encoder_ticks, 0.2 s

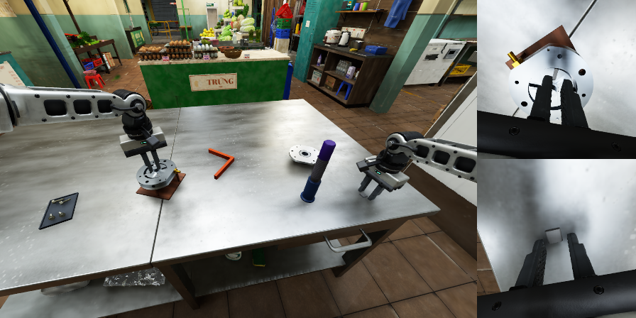R joints 77 54 -96 59 -88 72 -104, 509 -448 12, 0 0 -100, 94 33 0, 29. L joints 103 38 -122 73 -72 73 61, 537 276 109, -2 1 -100, -53 85 2, 13. Torso joints 364. Base. Head 0 40. Camera 125 0 487, 77 0 -64, 0 -100 0
2919,2663,957,2719,1044,2864,859,29,3223,2476,662,2873,1230,2874,2743,13,364,0,0,2048,2049,2503

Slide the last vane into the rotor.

2919,2663,957,2719,1044,2864,859,24,3223,2476,662,2873,1230,2874,2743,13,364,0,0,2048,2050,2503
